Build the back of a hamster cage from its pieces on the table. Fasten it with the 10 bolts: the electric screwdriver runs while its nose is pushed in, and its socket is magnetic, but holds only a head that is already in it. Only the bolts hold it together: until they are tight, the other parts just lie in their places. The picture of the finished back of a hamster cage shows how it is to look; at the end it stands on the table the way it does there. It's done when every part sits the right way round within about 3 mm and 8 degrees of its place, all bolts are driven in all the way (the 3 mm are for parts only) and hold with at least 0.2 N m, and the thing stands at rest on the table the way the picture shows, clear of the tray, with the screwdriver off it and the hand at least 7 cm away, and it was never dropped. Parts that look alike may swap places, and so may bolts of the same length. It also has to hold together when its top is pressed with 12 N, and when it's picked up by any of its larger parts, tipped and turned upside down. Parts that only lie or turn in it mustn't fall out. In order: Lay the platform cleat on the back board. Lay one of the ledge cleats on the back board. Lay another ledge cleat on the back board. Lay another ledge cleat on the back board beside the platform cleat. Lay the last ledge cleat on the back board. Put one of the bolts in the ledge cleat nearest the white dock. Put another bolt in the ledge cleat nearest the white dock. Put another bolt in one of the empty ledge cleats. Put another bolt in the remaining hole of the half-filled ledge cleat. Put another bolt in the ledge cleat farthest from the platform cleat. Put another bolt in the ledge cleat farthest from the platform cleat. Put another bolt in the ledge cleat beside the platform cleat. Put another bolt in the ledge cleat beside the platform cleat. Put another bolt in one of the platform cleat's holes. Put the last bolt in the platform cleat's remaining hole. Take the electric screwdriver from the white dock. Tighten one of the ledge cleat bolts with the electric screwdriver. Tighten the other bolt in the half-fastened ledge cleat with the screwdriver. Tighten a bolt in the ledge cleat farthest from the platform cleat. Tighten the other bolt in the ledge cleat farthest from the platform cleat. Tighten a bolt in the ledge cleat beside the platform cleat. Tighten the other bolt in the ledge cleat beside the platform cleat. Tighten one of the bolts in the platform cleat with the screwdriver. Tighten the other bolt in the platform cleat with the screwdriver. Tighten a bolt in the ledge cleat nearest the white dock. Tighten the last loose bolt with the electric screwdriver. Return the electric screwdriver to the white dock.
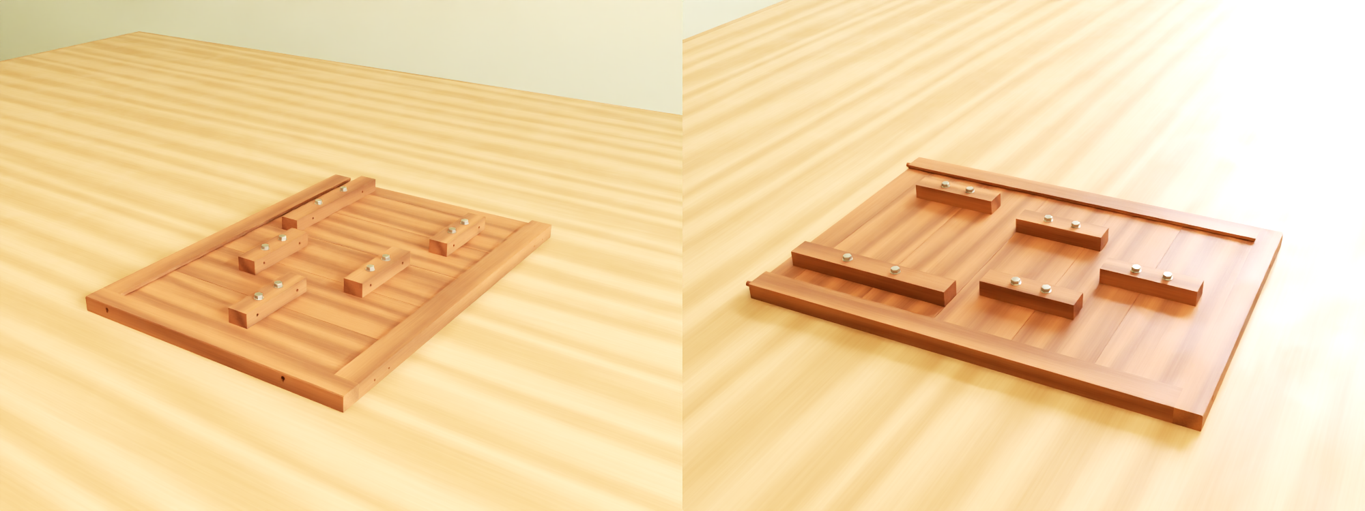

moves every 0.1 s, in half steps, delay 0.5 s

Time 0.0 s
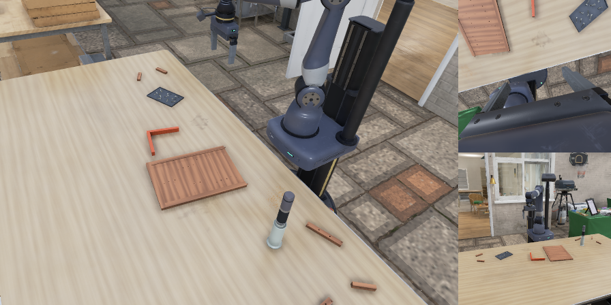C543 R503635527500600500446500584110e587569519

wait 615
E509500
E533500
E564500
E589500
E595500
E577500
E547500
hold
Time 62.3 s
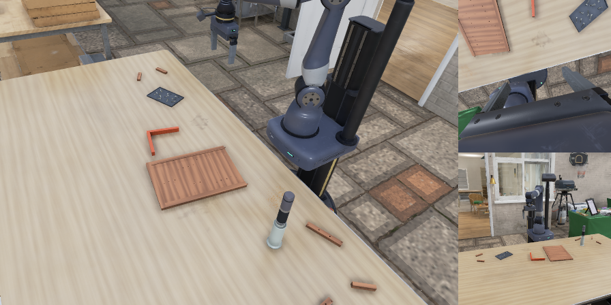C543 R503635527500600500446500584110e587569519

hold
hold
hold
hold
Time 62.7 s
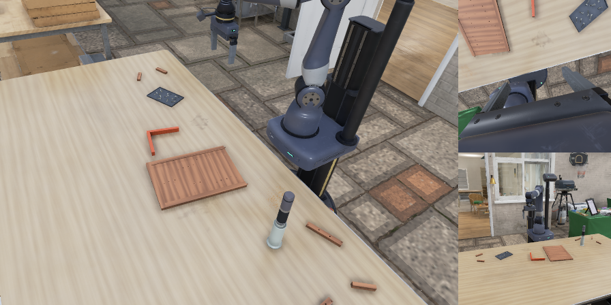C543 R503635527500600500446500584110e587569519

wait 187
E497500
E479500
E449500
E416500
E392500
E384500
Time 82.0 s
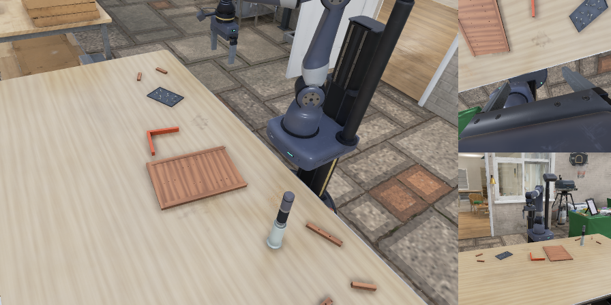C543 R503635527500600500446500584110e587569519

E394500
E422500
hold
hold
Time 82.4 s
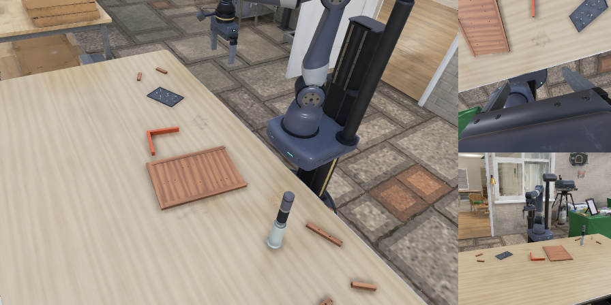C543 R503635527500600500446500584110e587569519

hold
hold
hold
hold
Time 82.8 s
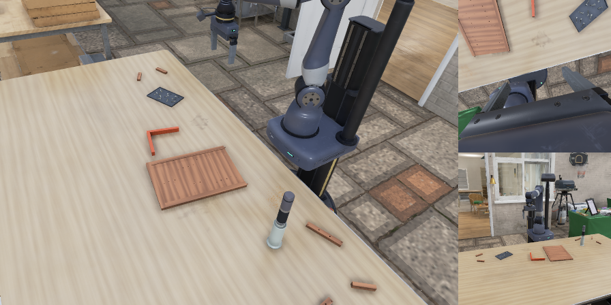C543 R503635527500600500446500584110e587569519

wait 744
R505498493
R509498481500502502492
R517496466502504502500
R523494451502504502484
R531492432501506504500
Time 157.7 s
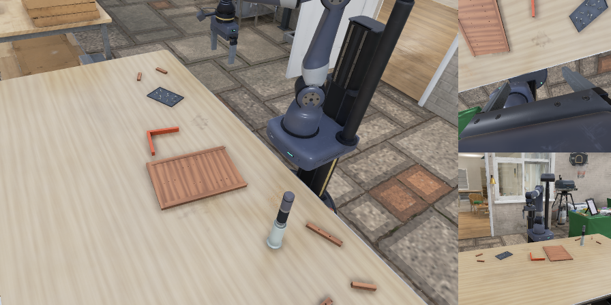C543 R503635527500600500446500584110e587569519

R537490418501508506490
R542488411501508508500
R545488409501508508489
R543490409501506506500
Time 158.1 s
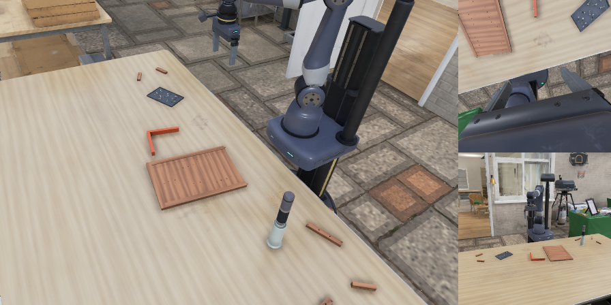C543 R505635523499600500447499585102e590569518

R543490407501506506488
R543490407501508506500
R543488407499508506489
R543488407499508506500
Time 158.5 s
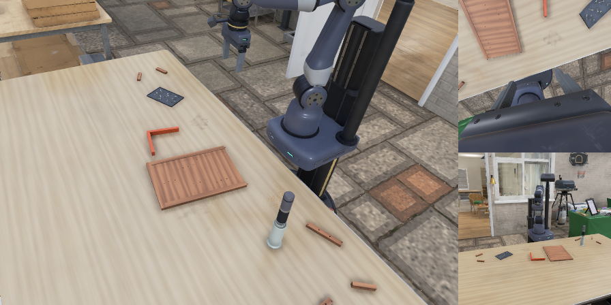C543 R513633506495600502452496588083e599569520

R543490407501508506490
R543490407501506506500
R543492407501508506492
R544500413501510504500
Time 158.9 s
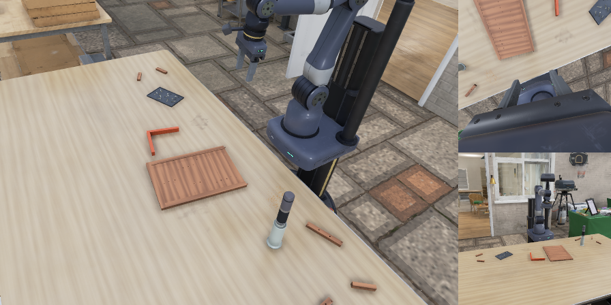C543 R523630487489599505457491590062e603570525

R543512421504510503497
R544526431508512503500
R545538437512516504500
R546550446514518504500
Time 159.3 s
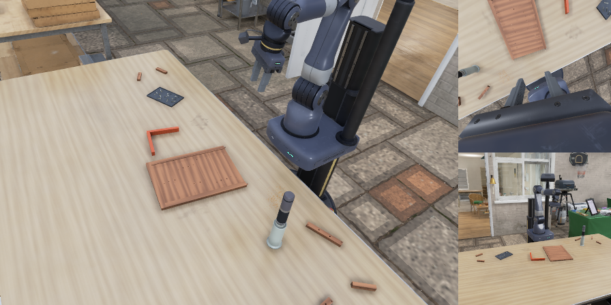C543 R532628466484599507463488592044e597569526

R543560453515518506500
R544566458515518508500
R544564459515518510500
R544564458514518514500
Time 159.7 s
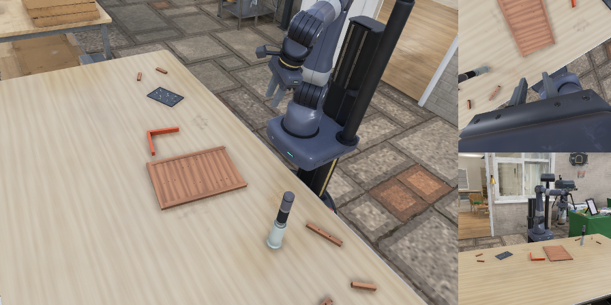C543 R542630449482598512471483594033e590569518

R544564458512520516500
R542564457510520517500
R542564457508518519500
R542566457505518523500
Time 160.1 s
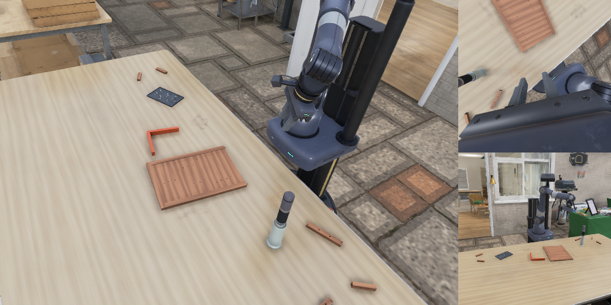C543 R553645437479594528487469594033e586571498

R542564457503518525500
R542564455500518526500
R542564455497516526500
R542564455493516525500
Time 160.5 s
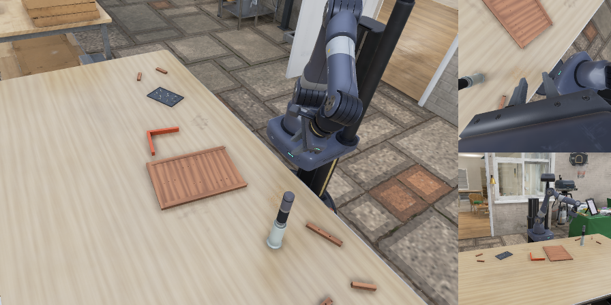C543 R561657429473588539503460592033e586575484

R542564455490518527500
R543566453488518529500
R543566453484518526500
R541562453482516526500
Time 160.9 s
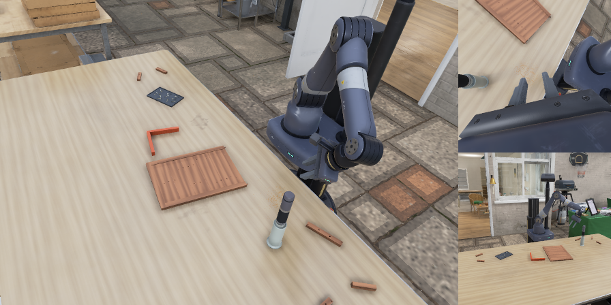C543 R571671419463581547523459588033e591585466

R538560457481516524500
R533552464483514520500
R526540471486512516500
R517526480488508511500
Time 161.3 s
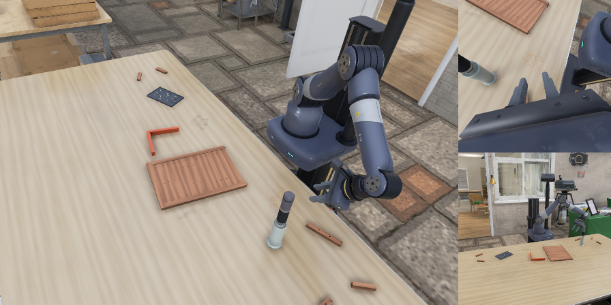C543 R580686408454575548542471586033e599598452

R510516487491504505500
R505508495
R502502500498500502500
hold
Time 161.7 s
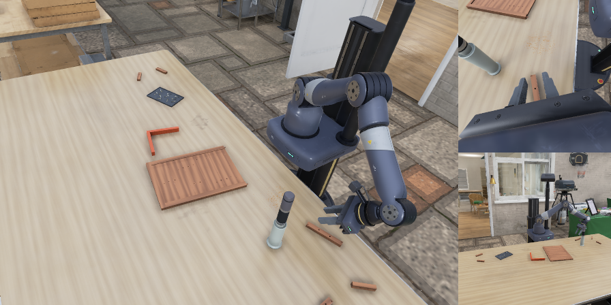C543 R589699399446571545556491582033e606611443

hold
hold
hold
hold
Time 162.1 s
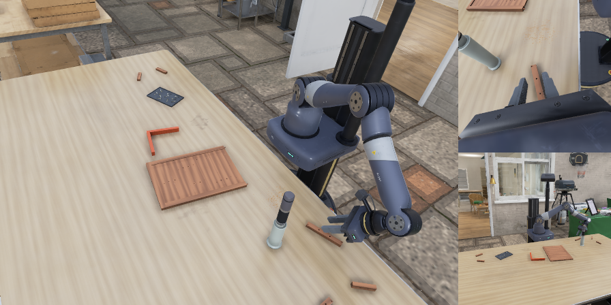C543 R591703395444571543560499580033e608616440

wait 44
R500504502
R500510500500500498500
R500520500
R498532500
R500538500
R500534500
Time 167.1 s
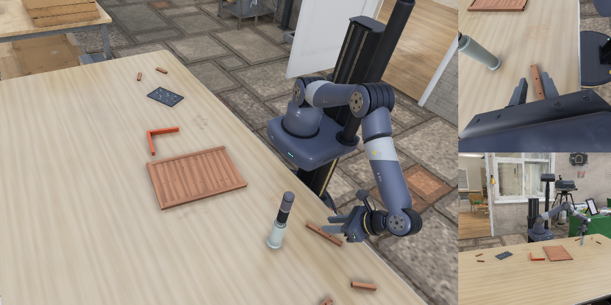C543 R592703395443571542560500580033e609616440

R500524502
R500512502500500500467
R500504502
hold
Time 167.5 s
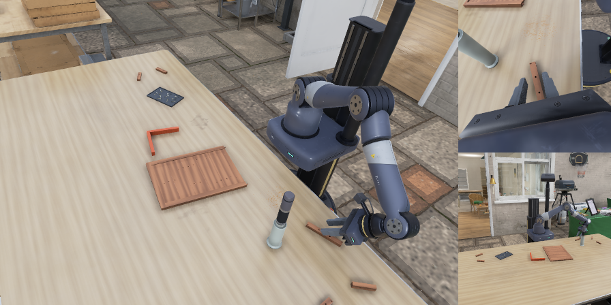C543 R592708395444571542560499580033e609619439

hold
hold
hold
hold
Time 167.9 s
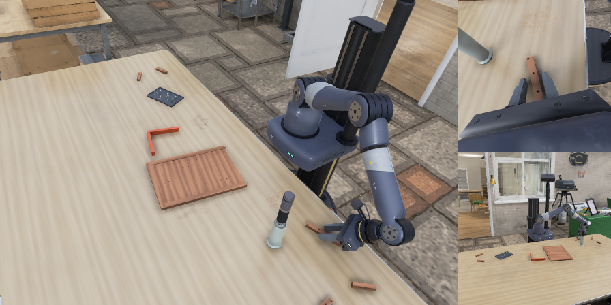C543 R592713395444571543560499580032e609622437

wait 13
R500492502
R500482502
R500468500
R498456500
R497444504502498500500
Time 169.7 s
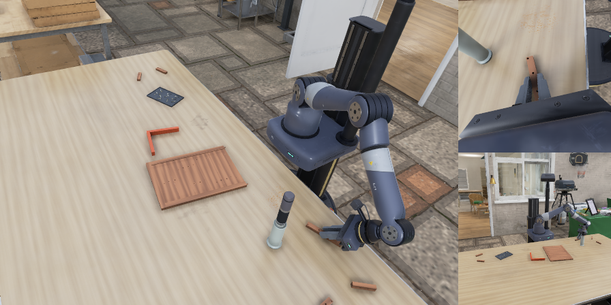C543 R592714395444571543560499580014e609622437

R497434506504494499500
R494436513511486495500
R487446518517476490500
R482460526526462483500
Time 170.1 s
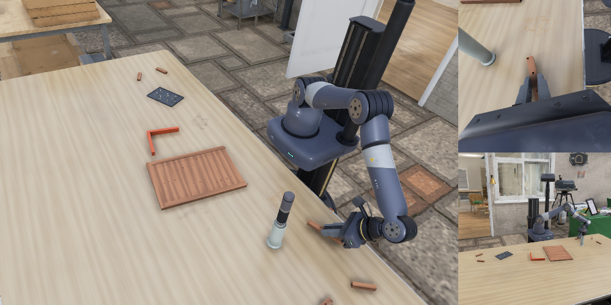C543 R592709395444571542560499580014e609620438

R477470533535452479500
R475480539542444475500
R472486543548438474500
R472490547550436474500
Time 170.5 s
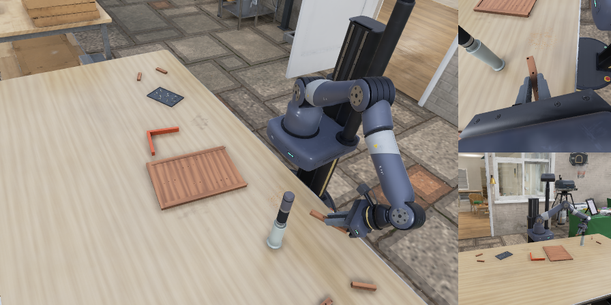C543 R590695397442570542550491586014e608610444

R470490546550434472500
R470490546550434472500
R472492545550436474500
R474496545552436477500
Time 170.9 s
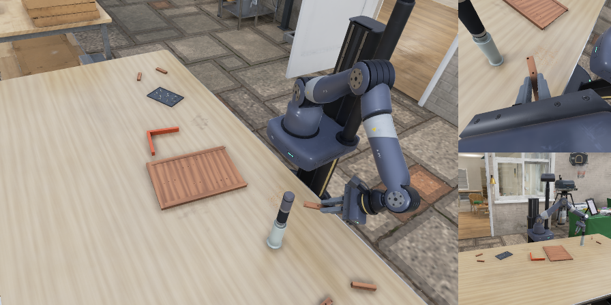C543 R586690404439569538515462591014e606603449

R472498545554436477500
R472502545556436477500
R472506545556436477500
R474510545556436477500
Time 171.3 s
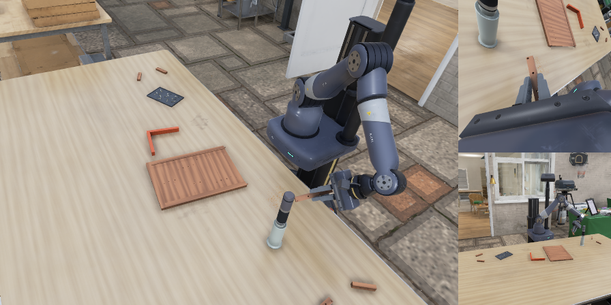C543 R579689413435568533464434566014e604594456

R474512545558436477500
R474512545558436477500
R474514545557438479500
R474514545557438479500
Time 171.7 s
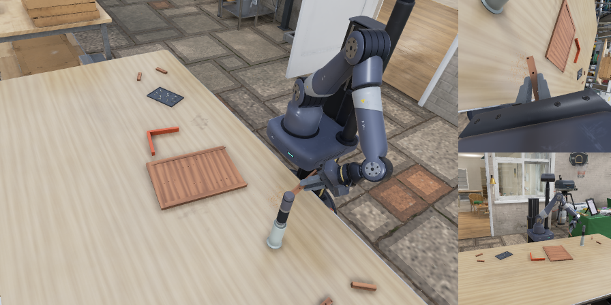C543 R573689423432568528432428511014e602588463

R474514541555440479500
R475516537549446480500
R479520534543454484500
R484524526532466488500
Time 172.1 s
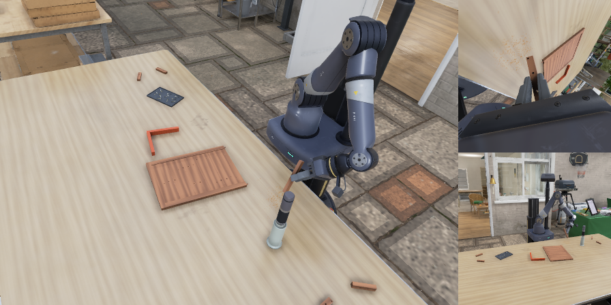C543 R568692432431569524431449449014e599584468

R489524519521478493500
R494522511511488495500
R499520508504494497500
R500514502
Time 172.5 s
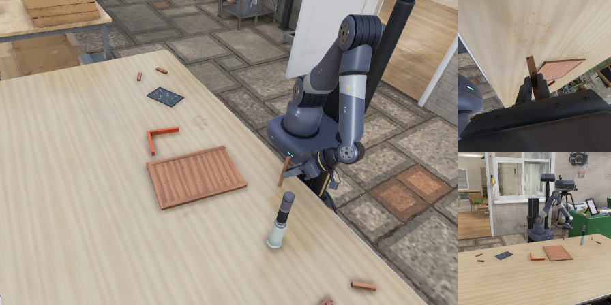C543 R562696440432570522457485411014e597582471

R498508502
hold
hold
R500498500
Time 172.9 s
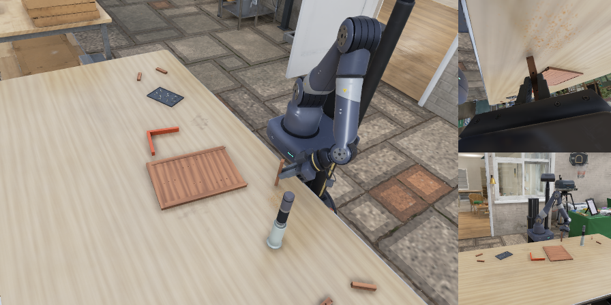C543 R560701444432571521470500405014e596583469

hold
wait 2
R500500502
hold
R500502502
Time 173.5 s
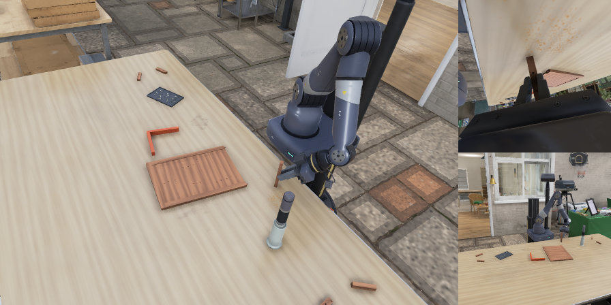C543 R560702444433571521471500404014e596584467

R500504502500502500500
R500500502500500500500
hold
hold
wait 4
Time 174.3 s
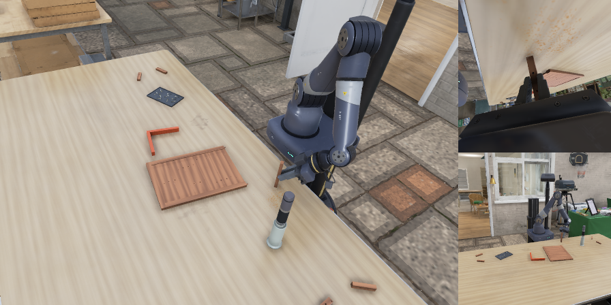C543 R560703444432570521470500404014e596585467

hold
hold
hold
R500500502500502500532
hold
hold
R498498502
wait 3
